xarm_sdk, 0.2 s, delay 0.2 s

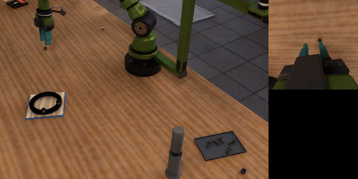R 315 -363 65, 15 1 -99, 10 -99 0, 39. Camera 685 932 802, -44 -64 -63, -83 56 0
arm.set_servo_cartesian([314.8, -363.3, 65.4, 179.8, -8.6, 6.0])
arm.set_gripper_position(354)

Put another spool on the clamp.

arm.set_servo_cartesian([306.5, -392.9, 43.5, 179.8, -14.0, -0.9])
arm.set_gripper_position(359)
